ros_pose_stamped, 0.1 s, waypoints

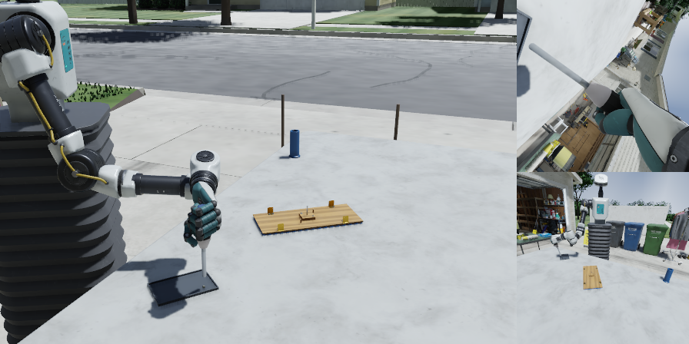R 387 -488 185, -66 -72 -22, 75 -62 -23, 0, tips 35 64 102, 20 38 67, 5 36 68, -9 32 63, -23 34 56. Base. Camera 470 -1457 692, 8 93 -35, 100 -9 -1
pose: {position: {x: 0.3867, y: -0.4882, z: 0.1847}, orientation: {x: 0.673, y: 0.397, z: -0.597, w: 0.184}}
gripper: {position: 0.0000}
thumb: {thumb_x: 0.0351, thumb_y: 0.0640, thumb_z: 0.1024}
index: {index_x: 0.0203, index_y: 0.0379, index_z: 0.0670}
middle: {middle_x: 0.0055, middle_y: 0.0355, middle_z: 0.0678}
ring: {ring_x: -0.0091, ring_y: 0.0324, ring_z: 0.0627}
little: {little_x: -0.0226, little_y: 0.0340, little_z: 0.0563}
base: {forward: 0.0000, left: 0.0000, turn_left: 0.000}

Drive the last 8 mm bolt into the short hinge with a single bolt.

pose: {position: {x: 0.3869, y: -0.4880, z: 0.1852}, orientation: {x: 0.675, y: 0.395, z: -0.595, w: 0.187}}
thumb: {thumb_x: 0.0347, thumb_y: 0.0649, thumb_z: 0.1019}
index: {index_x: 0.0220, index_y: 0.0468, index_z: 0.0589}
middle: {middle_x: 0.0049, middle_y: 0.0449, middle_z: 0.0613}
ring: {ring_x: -0.0100, ring_y: 0.0424, ring_z: 0.0499}
little: {little_x: -0.0219, little_y: 0.0430, little_z: 0.0509}
base: {forward: -0.0004, left: -0.0005, turn_left: 0.000}
